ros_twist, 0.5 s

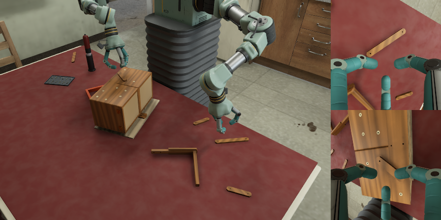R 497 27 218, 14 42 -89, -26 -86 -45, 36, tips 0 -26 132, 22 13 132, -23 13 133. L 398 564 105, -25 21 -94, -72 62 33, 34, tips 0 25 132, 21 -13 133, -22 -13 133. Base. Camera 1174 959 835, -57 -54 -61, -68 73 -1

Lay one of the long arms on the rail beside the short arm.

right_twist: {linear: {x: 0.000, y: 0.000, z: 0.000}, angular: {x: 0.00, y: 0.00, z: 0.00}}
right_gripper: {position: 0.036}
right_thumb: {thumb_x: 0.000, thumb_y: 0.000, thumb_z: 0.000}
right_index: {index_x: 0.000, index_y: 0.000, index_z: 0.000}
right_middle: {middle_x: 0.000, middle_y: 0.000, middle_z: 0.000}
left_twist: {linear: {x: -0.016, y: -0.016, z: -0.155}, angular: {x: -0.01, y: -0.01, z: -0.02}}
left_gripper: {position: 0.034}
left_thumb: {thumb_x: 0.000, thumb_y: 0.000, thumb_z: 0.000}
left_index: {index_x: 0.000, index_y: 0.000, index_z: 0.000}
left_middle: {middle_x: 0.000, middle_y: 0.000, middle_z: 0.000}
cmd_vel: {linear: {x: 0.000, y: 0.000}, angular: {z: 0.000}}
